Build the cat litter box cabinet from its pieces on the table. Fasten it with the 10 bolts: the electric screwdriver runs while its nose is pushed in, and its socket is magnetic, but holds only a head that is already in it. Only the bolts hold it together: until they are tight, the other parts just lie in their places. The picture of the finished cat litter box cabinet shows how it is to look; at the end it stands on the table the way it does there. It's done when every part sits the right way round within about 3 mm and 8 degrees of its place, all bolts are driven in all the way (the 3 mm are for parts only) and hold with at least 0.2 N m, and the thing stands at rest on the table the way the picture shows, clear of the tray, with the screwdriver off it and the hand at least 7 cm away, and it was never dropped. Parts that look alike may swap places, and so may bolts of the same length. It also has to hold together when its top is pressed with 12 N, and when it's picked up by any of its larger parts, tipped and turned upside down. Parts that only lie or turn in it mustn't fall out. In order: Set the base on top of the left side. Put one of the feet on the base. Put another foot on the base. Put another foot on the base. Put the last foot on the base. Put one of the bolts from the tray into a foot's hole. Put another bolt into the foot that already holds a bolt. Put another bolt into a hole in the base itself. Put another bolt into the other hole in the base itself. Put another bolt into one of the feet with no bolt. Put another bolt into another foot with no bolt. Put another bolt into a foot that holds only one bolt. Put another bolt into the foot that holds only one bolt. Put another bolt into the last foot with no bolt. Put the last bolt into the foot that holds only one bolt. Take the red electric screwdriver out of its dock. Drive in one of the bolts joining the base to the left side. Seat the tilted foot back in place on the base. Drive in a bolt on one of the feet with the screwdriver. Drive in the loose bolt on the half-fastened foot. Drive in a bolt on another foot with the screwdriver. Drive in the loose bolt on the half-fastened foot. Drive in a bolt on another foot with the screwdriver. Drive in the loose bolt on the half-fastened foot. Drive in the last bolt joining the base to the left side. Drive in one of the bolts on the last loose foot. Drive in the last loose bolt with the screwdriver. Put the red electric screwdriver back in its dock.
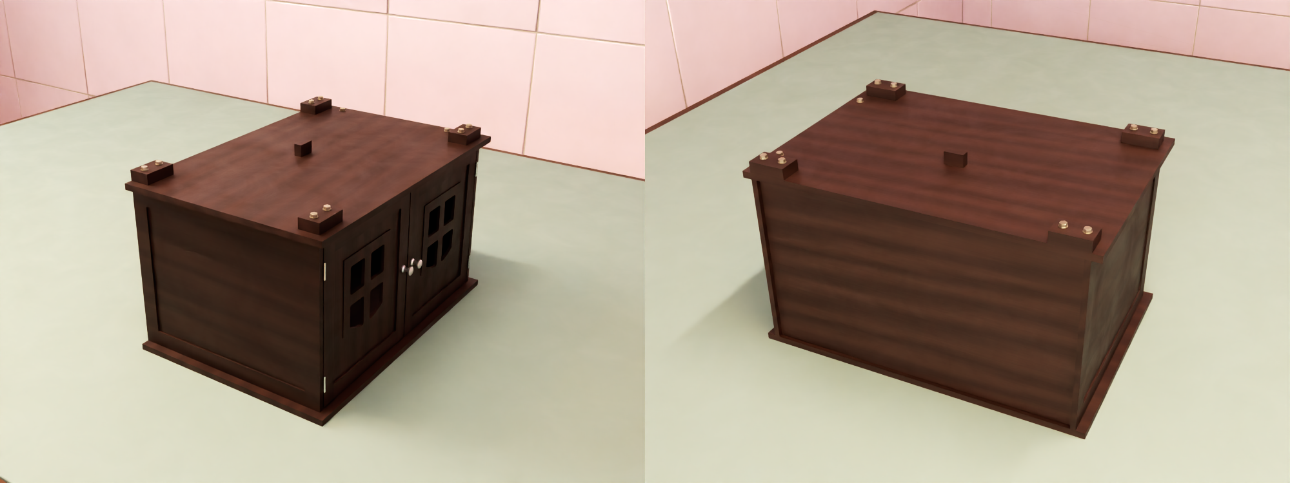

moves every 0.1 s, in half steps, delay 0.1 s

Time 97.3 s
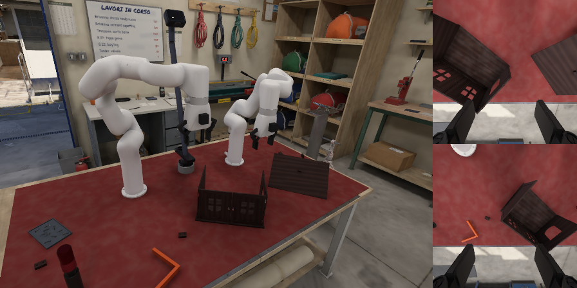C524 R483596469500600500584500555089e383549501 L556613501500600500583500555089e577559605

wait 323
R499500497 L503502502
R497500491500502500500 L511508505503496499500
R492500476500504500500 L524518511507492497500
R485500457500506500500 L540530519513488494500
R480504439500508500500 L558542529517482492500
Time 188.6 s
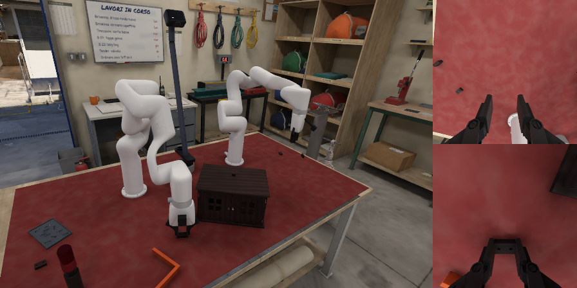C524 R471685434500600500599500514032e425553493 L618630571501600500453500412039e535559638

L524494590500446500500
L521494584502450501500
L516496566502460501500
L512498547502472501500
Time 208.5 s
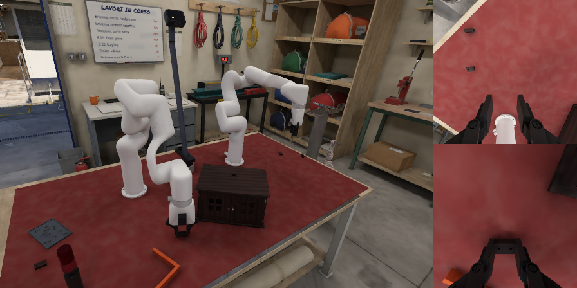C524 R471682434500600500599500513032e421551494 L624632595500600500494500400039e527560638

R506436509500504500500 L501554549501494498507
R509426508500506500500 L500562550500494500500e493506507
R511420512502508501500 L499564552500496500500
R510418514502510501500 L499564552500496500500
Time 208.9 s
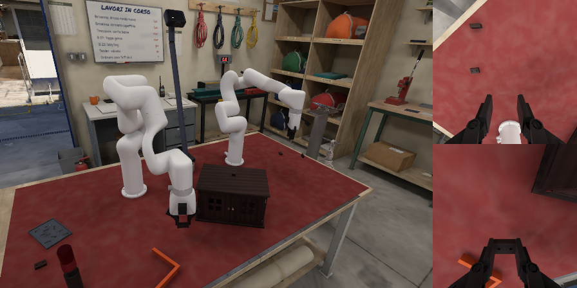C524 R472668435501600499600499510032e408548497 L624643605500600500498500400046e525561639

R510416514502510501500 L498566554501494498500
R512418515502508501500 L501560553501494498500
R513422516502508501500 L498556549501496498500e506500502
R517426518500510500500 L500558550501496498500
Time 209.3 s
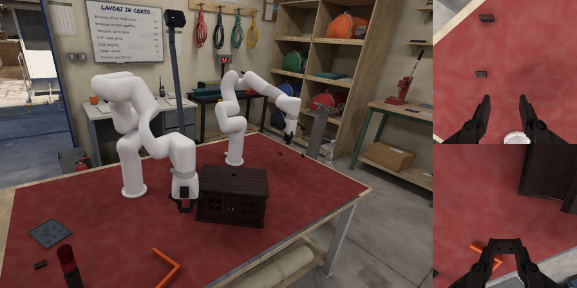C524 R474651439501600500600499503032e397547499 L624656616500600500502500400046e526561639

R519434525502510501500 L498560549500494500500
R527442535502508501500 L500562550500494500500
R534454546500508500500 L498560549501494498500e523500505
R539474557499508502500 L498556542
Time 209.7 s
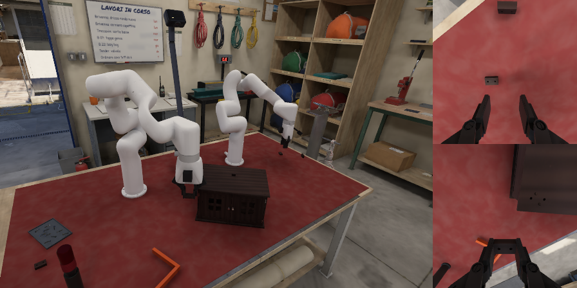C524 R479638444501600500600499496032e393547501 L624669626499600500506500400046e531560639

R539490557500508500500 L500548533499498497500
R533506551502506501500 L501534520
R527512542500506500500 L501522510501498498500
R517512528 L500510500
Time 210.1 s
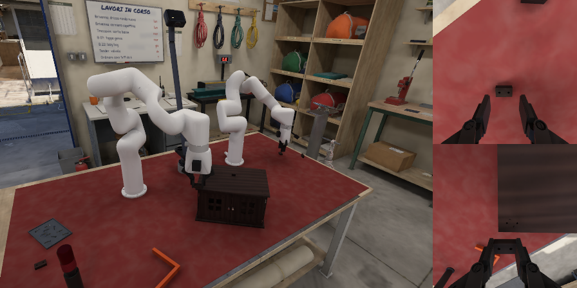C524 R486637455500600500600500491032e394547501 L623678632500600500507500400046e535561640

R506510513
R502508504
hold
hold
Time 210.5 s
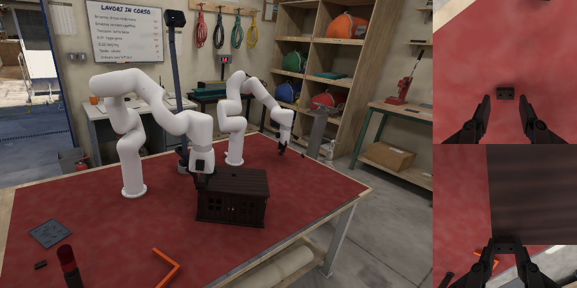C524 R488639458500600500599500490032e395547502 L623679632500600501507501400046e535561640

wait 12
R499502504
R503504509
R504506512
R504506508
